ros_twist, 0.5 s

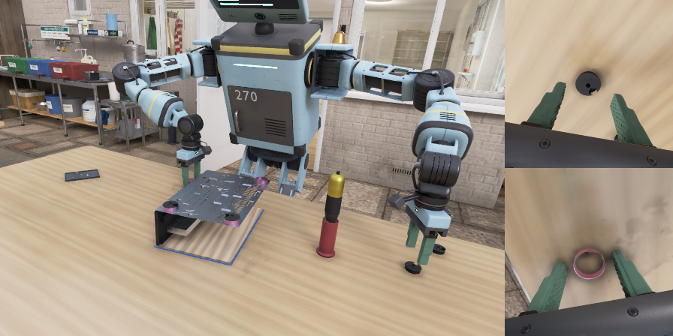R 308 -161 14, 0 0 -100, 100 2 0, 58. L 443 600 55, 0 1 -100, -92 -39 0, 58. Base. Camera 1206 522 480, -84 -41 -35, -45 89 5

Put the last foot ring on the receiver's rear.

right_twist: {linear: {x: 0.000, y: 0.000, z: 0.000}, angular: {x: 0.00, y: 0.00, z: 0.00}}
right_gripper: {position: 0.000}
left_twist: {linear: {x: 0.000, y: 0.000, z: 0.000}, angular: {x: 0.00, y: 0.00, z: 0.00}}
left_gripper: {position: 0.058}
cmd_vel: {linear: {x: 0.000, y: 0.000}, angular: {z: 0.000}}
